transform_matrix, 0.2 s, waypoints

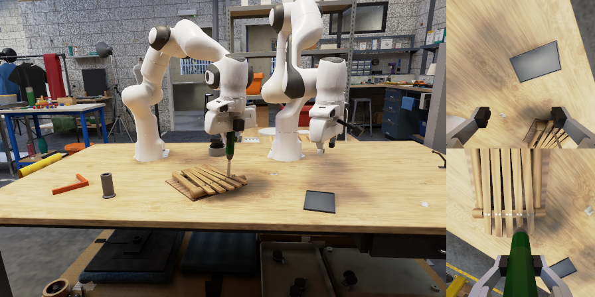R 486 115 203, -10 -9 -99, -65 76 0, 29. L 520 439 180, -1 0 -100, 82 -57 -1, 80. Camera 1460 198 436, -96 -11 -26, -10 99 -4
right matrix: -0.756 -0.646 -0.103 0.486 -0.640 0.763 -0.093 0.115 0.138 -0.004 -0.990 0.203; gripper: 0.029
left matrix: 0.572 0.820 -0.007 0.520 0.820 -0.572 -0.002 0.439 -0.006 -0.005 -1.000 0.180; gripper: 0.080

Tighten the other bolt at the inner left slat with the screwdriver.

right matrix: -0.755 -0.647 -0.111 0.487 -0.639 0.763 -0.096 0.116 0.146 -0.002 -0.989 0.203; gripper: 0.000
left matrix: 0.572 0.820 -0.008 0.520 0.820 -0.572 -0.002 0.440 -0.006 -0.005 -1.000 0.180
